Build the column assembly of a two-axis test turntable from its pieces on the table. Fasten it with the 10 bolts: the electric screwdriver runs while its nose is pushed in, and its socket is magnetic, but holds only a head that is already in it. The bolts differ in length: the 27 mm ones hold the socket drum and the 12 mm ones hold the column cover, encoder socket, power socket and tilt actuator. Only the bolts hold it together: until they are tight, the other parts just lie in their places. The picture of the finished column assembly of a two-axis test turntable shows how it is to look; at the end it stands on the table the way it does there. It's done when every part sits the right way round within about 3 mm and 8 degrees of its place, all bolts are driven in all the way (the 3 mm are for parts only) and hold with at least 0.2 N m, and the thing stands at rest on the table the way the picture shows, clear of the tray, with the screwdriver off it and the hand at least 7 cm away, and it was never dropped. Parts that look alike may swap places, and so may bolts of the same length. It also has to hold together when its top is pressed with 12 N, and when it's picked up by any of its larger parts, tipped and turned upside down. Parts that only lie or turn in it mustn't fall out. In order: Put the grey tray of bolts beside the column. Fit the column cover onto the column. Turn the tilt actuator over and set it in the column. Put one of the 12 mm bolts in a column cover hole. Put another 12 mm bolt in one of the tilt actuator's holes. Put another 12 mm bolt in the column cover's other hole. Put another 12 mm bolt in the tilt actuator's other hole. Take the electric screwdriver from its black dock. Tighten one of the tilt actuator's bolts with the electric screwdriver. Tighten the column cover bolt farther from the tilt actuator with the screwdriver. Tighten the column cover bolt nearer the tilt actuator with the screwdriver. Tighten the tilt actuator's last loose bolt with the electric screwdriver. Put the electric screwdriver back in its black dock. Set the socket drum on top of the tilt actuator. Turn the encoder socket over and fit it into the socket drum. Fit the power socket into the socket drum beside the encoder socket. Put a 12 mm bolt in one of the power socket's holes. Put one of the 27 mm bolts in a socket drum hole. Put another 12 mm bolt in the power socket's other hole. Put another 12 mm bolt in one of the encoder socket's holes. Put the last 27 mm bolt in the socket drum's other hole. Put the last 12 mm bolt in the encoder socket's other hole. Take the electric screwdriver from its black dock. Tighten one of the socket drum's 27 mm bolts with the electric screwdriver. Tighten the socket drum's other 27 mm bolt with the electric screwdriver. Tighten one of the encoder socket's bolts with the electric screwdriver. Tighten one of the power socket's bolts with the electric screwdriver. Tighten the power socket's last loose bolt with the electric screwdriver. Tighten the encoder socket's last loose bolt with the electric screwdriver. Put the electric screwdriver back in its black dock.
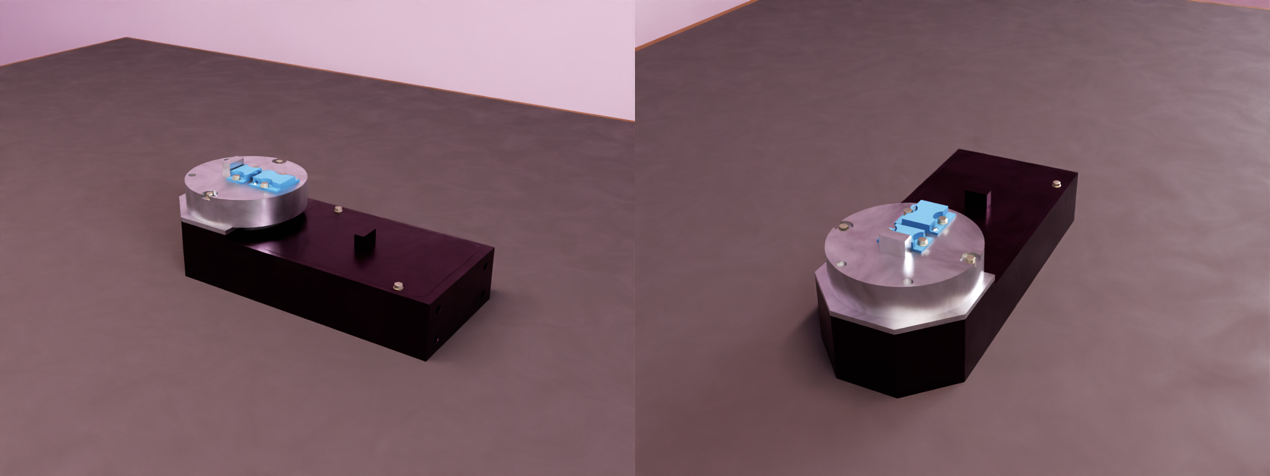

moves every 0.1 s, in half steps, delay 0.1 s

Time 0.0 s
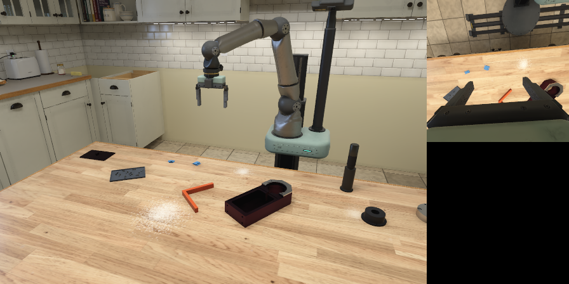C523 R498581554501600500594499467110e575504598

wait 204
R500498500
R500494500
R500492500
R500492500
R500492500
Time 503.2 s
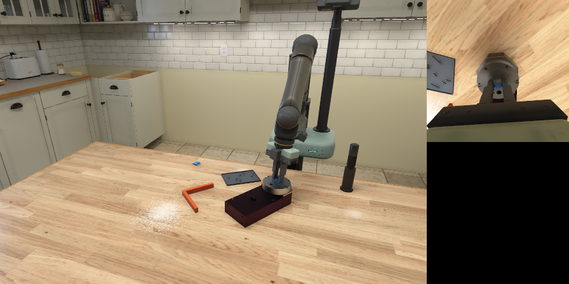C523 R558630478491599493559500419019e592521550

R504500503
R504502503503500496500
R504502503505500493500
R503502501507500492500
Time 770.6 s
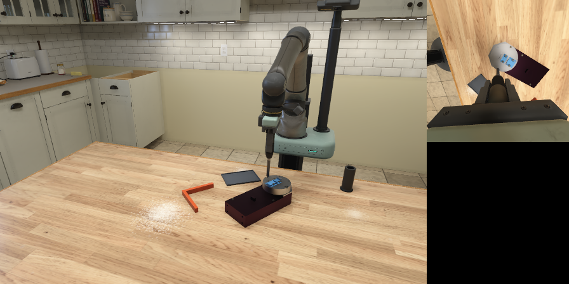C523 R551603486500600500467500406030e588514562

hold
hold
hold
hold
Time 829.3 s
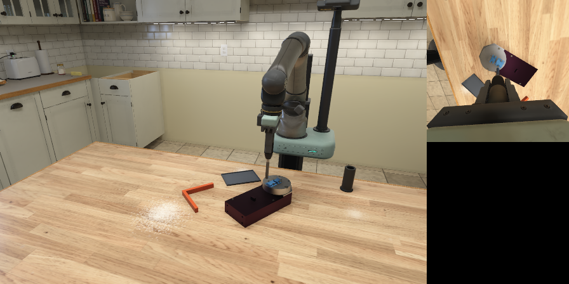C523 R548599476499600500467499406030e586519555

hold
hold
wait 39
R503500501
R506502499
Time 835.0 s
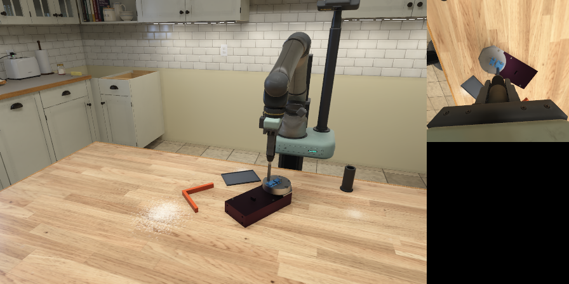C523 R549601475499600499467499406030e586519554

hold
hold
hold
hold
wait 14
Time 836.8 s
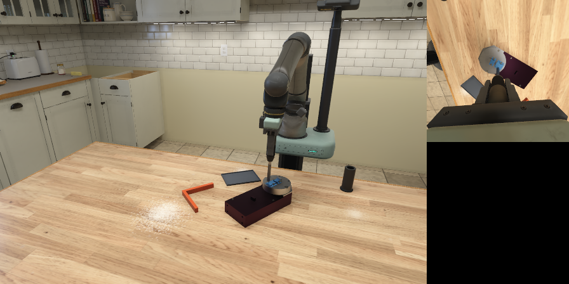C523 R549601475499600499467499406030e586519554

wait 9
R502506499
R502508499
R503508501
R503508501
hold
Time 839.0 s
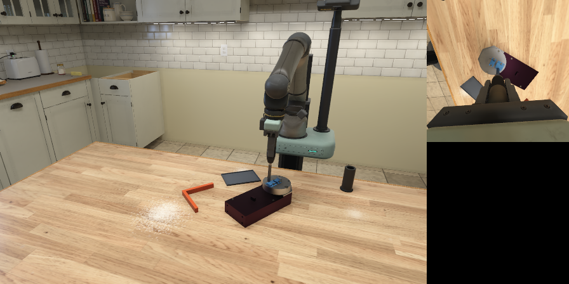C523 R550603475499600499467499406030e587519554

hold
hold
R500510500
hold
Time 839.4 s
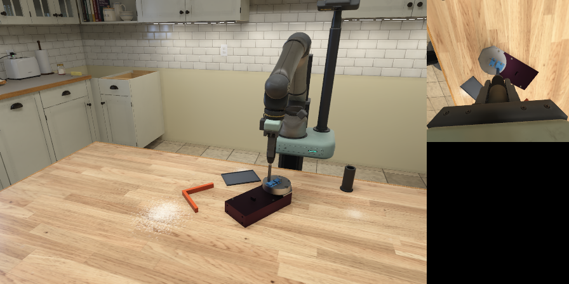C523 R550603475499600499467499406030e587519554

hold
R500510500
hold
hold
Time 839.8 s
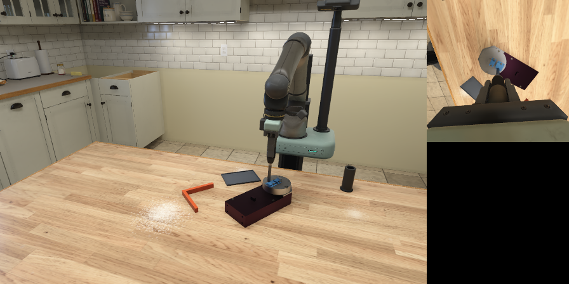C523 R550603475499600499467499406030e587519554

R500510500
hold
hold
R500510500
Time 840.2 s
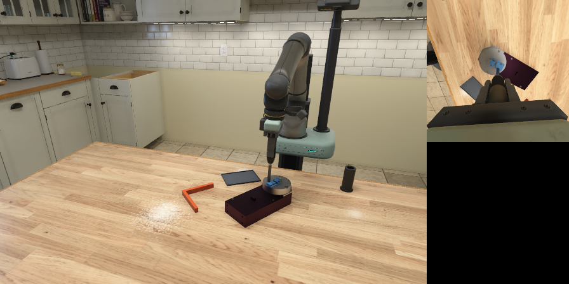C523 R550603475499600499467499406030e587519554

hold
hold
R500510500
hold
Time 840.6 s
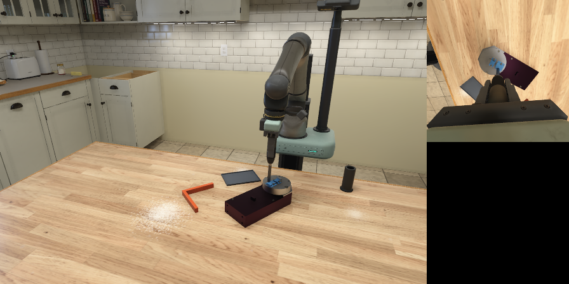C523 R550603475499600499467499406030e587519554

hold
hold
R500510500
hold
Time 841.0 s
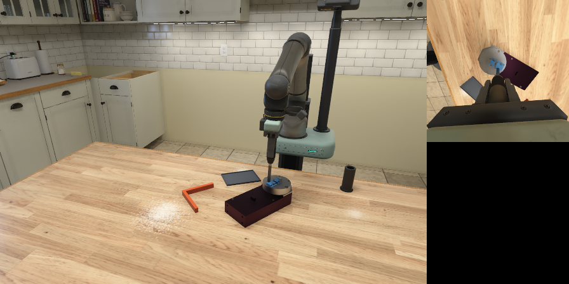C523 R550603475499600499467499406030e586519554

hold
R500510500
hold
hold
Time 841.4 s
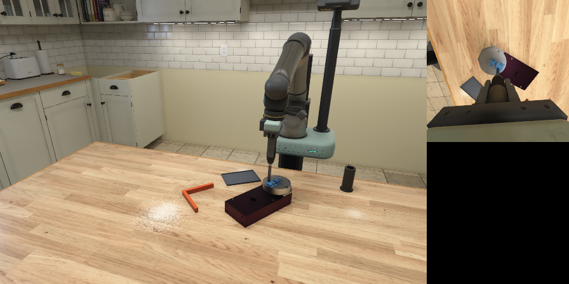C523 R550603475499600499467499406030e586519554

R500510500
hold
R500510500
hold
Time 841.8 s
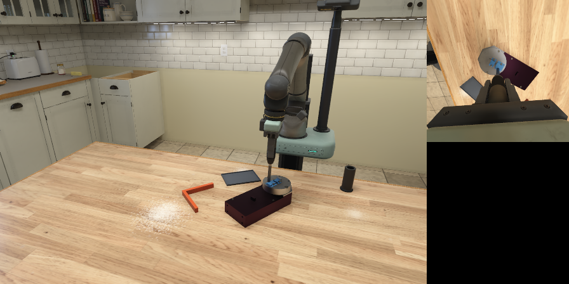C523 R550603475499600499467499406030e586519554

R500510500
hold
hold
hold
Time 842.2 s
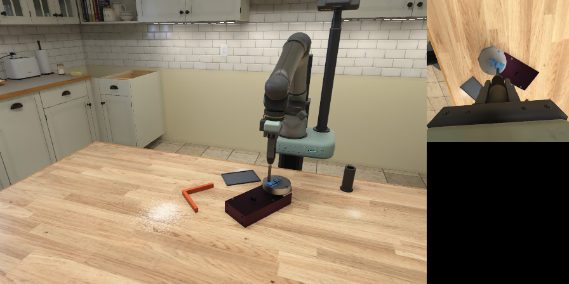C523 R550604475499600499467499406030e586519554

R500510500
hold
hold
hold
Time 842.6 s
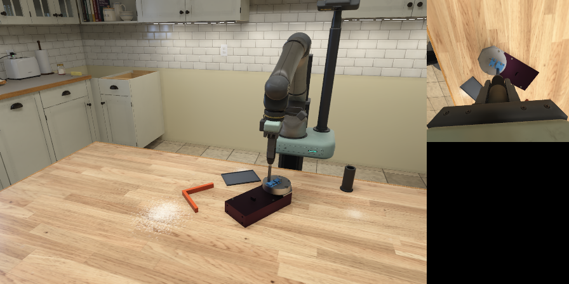C523 R550604475499600499467499406030e586519554

R500510500
hold
hold
hold
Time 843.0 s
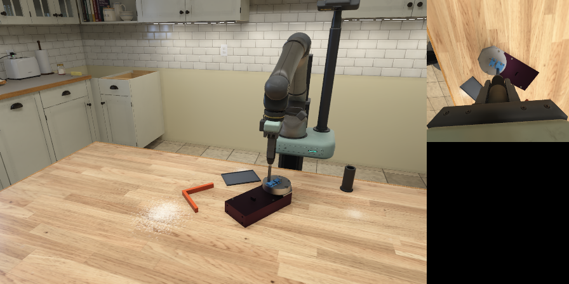C523 R550604475499600499467499406030e586520554

hold
hold
hold
hold
hold
hold
hold
hold
hold
hold
hold
R500510500
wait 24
R500508500
R500506500
R500500500
R500496500
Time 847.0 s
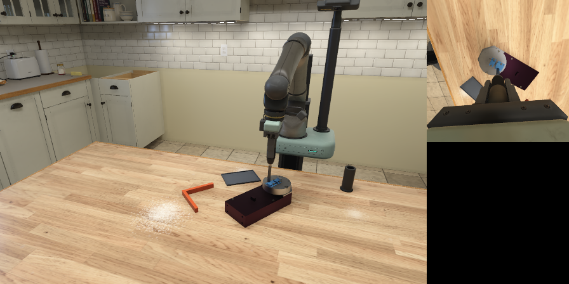C523 R550603475499600499467499406030e586519554

R502490499
R503482496
R504476491499500498500
R506484486
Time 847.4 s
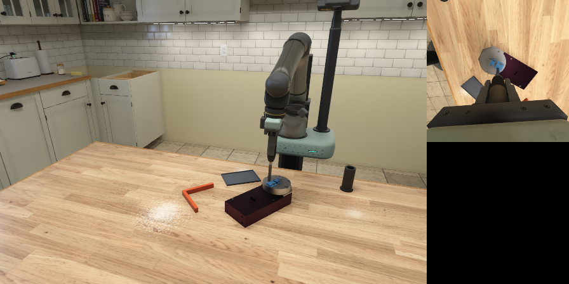C523 R550599474499600499467499406030e587519554

R504492482
R505494484
R503498489
R500502496
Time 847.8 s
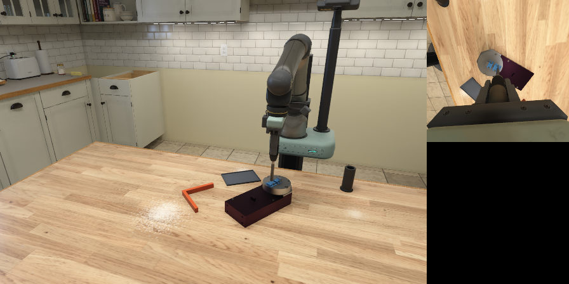C523 R551599471499600499467499406030e587521552

hold
hold
hold
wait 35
R504500500
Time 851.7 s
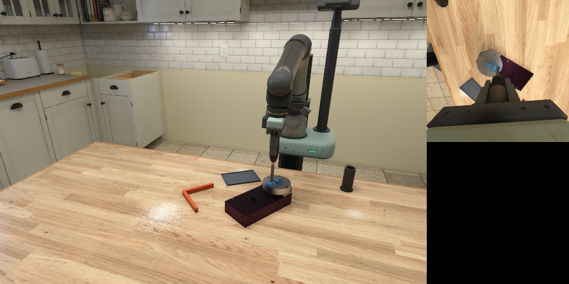C523 R551599471499600499467499406030e586521552

R506502499
R507504496
R507504496
R505502497
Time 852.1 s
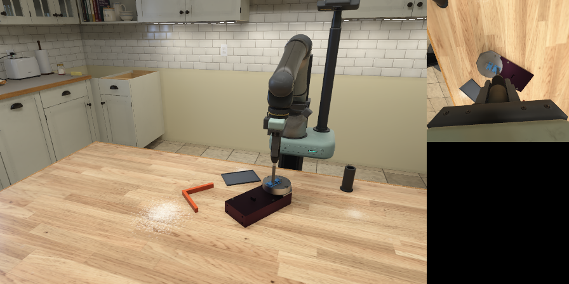C523 R553600470499600499467499406030e587521551

R504502498
R502502499
R501502502
R501502502
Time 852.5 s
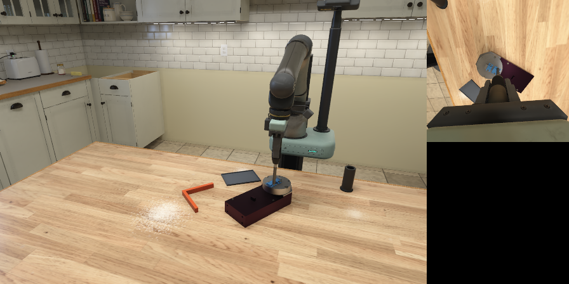C523 R553601470499600499467499406030e587521551

hold
hold
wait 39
R500500500
hold
